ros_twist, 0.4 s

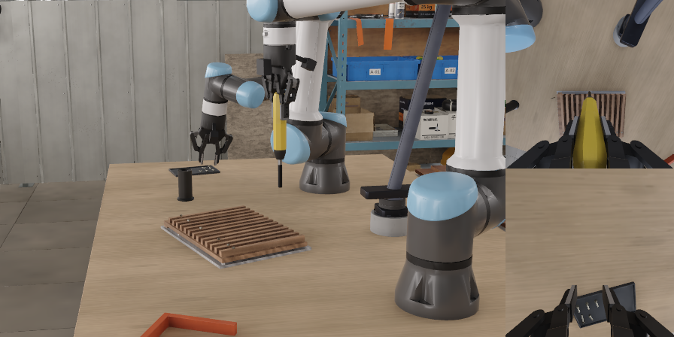R 388 -593 70, 11 -18 -98, 99 -2 11, 36. L 264 -55 297, -2 -1 -100, -36 93 0, 29. Camera 569 1569 539, -14 -96 -23, -99 15 0

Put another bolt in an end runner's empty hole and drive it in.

right_twist: {linear: {x: -0.026, y: 0.247, z: -0.007}, angular: {x: 0.23, y: -0.06, z: -0.46}}
right_gripper: {position: 0.036}
left_twist: {linear: {x: -0.023, y: 0.033, z: 0.013}, angular: {x: -0.01, y: -0.01, z: 0.02}}
left_gripper: {position: 0.019}
